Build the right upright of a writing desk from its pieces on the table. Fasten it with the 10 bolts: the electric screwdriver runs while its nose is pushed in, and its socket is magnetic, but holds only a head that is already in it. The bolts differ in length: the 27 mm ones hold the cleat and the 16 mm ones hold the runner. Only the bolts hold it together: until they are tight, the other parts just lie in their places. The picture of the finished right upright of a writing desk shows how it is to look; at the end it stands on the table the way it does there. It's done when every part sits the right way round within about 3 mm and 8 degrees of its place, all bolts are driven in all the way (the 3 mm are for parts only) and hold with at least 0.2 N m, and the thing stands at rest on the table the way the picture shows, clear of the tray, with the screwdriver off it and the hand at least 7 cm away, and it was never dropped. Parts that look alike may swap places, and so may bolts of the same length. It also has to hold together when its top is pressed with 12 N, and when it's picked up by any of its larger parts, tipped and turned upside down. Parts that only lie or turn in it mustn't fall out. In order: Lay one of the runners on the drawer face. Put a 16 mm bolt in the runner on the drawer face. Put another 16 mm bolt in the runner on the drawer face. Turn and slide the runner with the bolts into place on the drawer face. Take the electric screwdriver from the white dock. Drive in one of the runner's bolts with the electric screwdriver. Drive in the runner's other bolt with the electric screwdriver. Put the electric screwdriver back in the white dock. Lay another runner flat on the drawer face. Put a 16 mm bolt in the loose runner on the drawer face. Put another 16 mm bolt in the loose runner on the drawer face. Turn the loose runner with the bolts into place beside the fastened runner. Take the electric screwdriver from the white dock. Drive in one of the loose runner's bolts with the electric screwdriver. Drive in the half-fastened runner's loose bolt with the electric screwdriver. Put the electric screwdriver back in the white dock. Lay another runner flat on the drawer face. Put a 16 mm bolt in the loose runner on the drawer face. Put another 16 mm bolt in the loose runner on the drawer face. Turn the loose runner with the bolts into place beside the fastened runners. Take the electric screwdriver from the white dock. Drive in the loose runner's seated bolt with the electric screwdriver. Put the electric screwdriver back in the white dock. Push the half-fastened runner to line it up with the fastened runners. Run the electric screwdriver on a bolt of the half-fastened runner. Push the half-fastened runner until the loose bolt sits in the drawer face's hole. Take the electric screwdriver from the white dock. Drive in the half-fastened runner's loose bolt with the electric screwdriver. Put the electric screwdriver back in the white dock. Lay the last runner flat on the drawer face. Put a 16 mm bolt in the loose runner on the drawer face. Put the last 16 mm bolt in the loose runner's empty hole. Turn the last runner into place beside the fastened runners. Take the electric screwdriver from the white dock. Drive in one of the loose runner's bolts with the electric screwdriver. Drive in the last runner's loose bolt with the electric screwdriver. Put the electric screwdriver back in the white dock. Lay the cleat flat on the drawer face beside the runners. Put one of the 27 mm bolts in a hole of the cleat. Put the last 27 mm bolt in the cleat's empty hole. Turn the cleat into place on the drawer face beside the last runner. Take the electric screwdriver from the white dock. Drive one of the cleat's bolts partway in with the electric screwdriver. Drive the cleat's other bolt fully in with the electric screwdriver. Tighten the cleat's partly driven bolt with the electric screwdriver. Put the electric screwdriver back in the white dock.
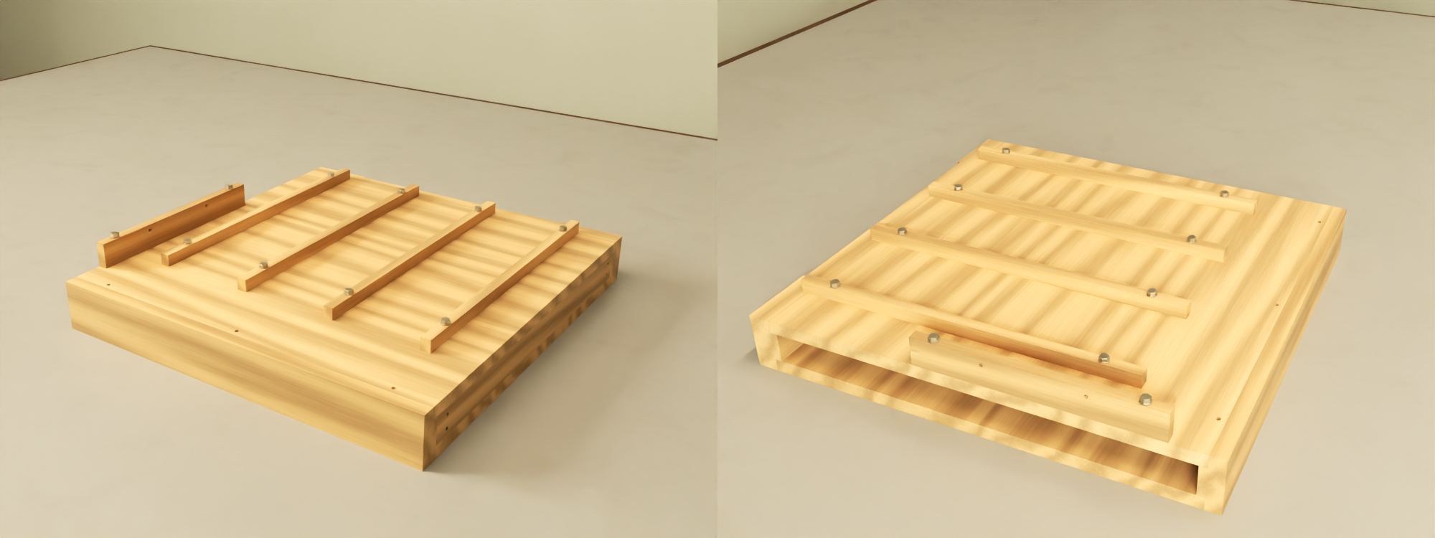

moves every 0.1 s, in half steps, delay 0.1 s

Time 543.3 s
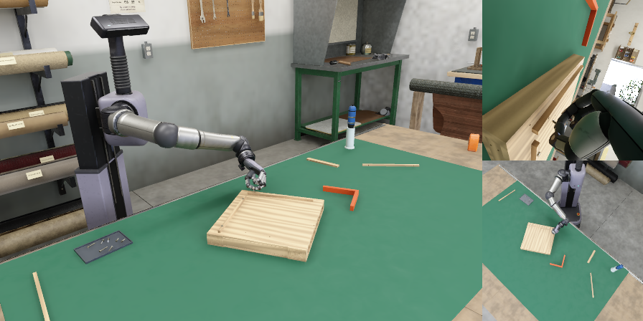C522 R506649554471560425594503466000t515534590i516545591m505536558r492535552e434596559

R501498504466498514500
R501498504466498514500e528486549
R500500507468498513500e527490552
R500502507468500513500
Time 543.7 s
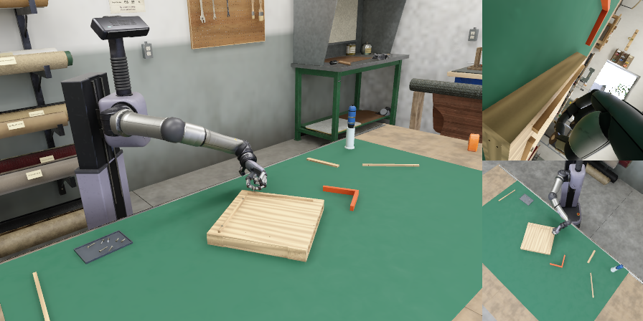C522 R506649554468543416594504466000t515534590i516545591m505536558r492535552e438594566

R499504506469500512500e522502548
R499504506474500511500
hold
hold
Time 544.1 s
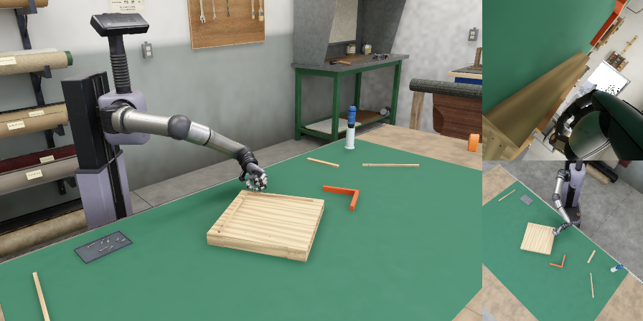C522 R506649554465527410594505465000t515534590i516545591m505536558r492535552e442594574

hold
hold
hold
R498498501499500498500
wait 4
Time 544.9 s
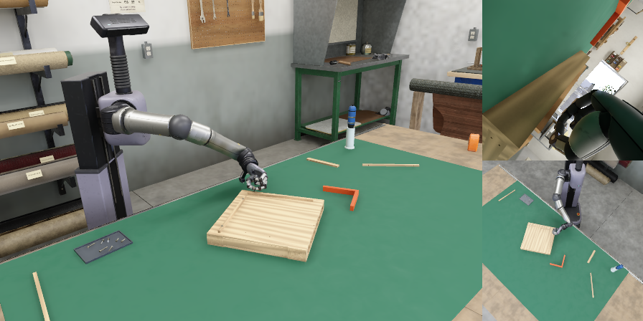C522 R506649554465524409594504465000t515534590i516545591m505536558r492535552e443594575

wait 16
R498498504
R499500506
hold
Re503496508
hold
hold
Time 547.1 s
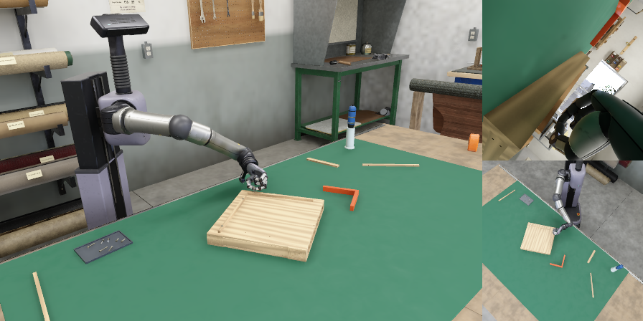C522 R506649555465524409594504465000t515534590i516545591m505536558r492535552e443594576

hold
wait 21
R498500501
hold
hold
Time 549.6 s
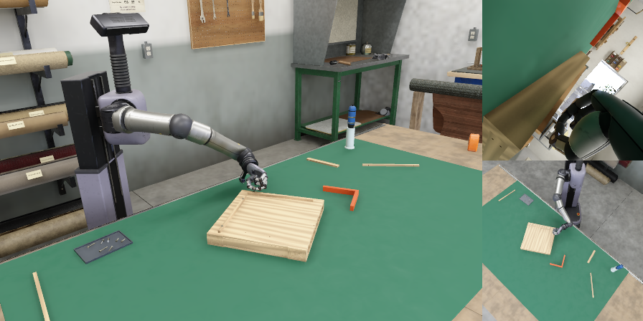C522 R506649555465524409594504465000t515534590i516545591m505536558r492535552e443593576

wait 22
R498500501
R498504501
R500508503
hold
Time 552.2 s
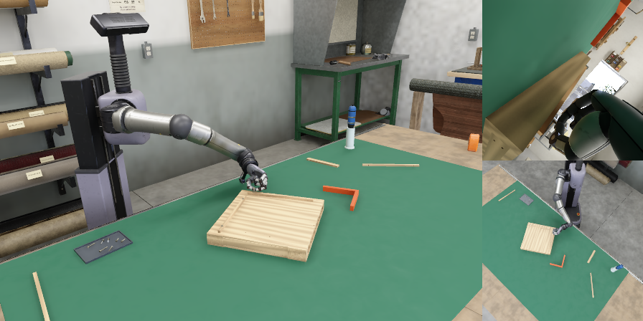C522 R506650555465524409594504465000t515534590i516545591m505536558r492535552e443594577

hold
hold
R498498501
hold
